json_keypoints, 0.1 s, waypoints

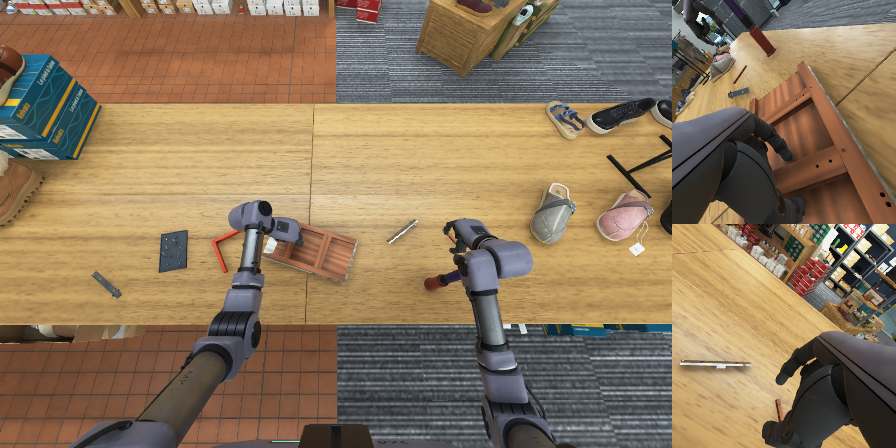R 440 -350 931, 0 1 -100, 100 0 0, 26, tips 15 18 124, 23 75 126, 5 44 74, -11 40 66, -27 38 59. L 480 159 793, 7 -2 -100, 11 99 -1, 26, tips 15 -18 124, 23 -74 125, 5 -43 74, -11 -40 66, -27 -38 59. Base. Head 0 69. Camera 216 0 1645, 36 0 -93, 0 -100 0
{"right": {"points": [439.5, -351.1, 1051.4, 416.6, -350.6, 931.3, 462.5, -350.4, 931.4], "thumb": [14.7, 18.2, 124.4], "index": [23.0, 74.8, 125.7], "middle": [5.0, 43.5, 74.3], "ring": [-11.3, 40.2, 66.0], "little": [-27.1, 37.7, 59.4]}, "left": {"points": [471.2, 161.3, 912.9, 482.1, 181.6, 792.9, 477.0, 136.1, 793.5], "thumb": [14.9, -18.1, 124.4], "index": [23.0, -74.4, 125.5], "middle": [5.0, -43.2, 74.4], "ring": [-11.3, -40.2, 66.2], "little": [-27.1, -37.9, 59.0]}, "base": [0.0, 0.0, 0.000], "head": [0.000, 1.200]}

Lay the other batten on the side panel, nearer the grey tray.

{"right": {"points": [439.7, -351.1, 1051.4, 416.6, -350.5, 931.4, 463.0, -350.3, 931.4], "thumb": [14.8, 19.0, 124.4], "index": [22.9, 75.7, 125.7], "middle": [5.0, 43.7, 73.7], "ring": [-11.5, 40.2, 66.1]}, "left": {"points": [472.3, 161.4, 912.5, 482.4, 180.4, 792.6, 477.7, 138.0, 793.1], "thumb": [14.9, -21.1, 124.4], "index": [23.0, -70.5, 125.5], "middle": [5.0, -43.2, 73.6], "ring": [-11.4, -40.2, 66.3], "little": [-27.2, -38.0, 59.5]}, "base": [-0.1, -0.3, 0.000], "head": [0.004, 1.200]}
